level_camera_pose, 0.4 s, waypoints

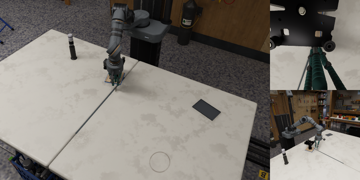R -85 1048 1107, -1 99 15, 83 -8 55, 22. Base. Camera 1098, 3 71 71, 100 -4 0
R479762527499599515583492555022 B500500500

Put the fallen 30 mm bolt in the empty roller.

R479771528
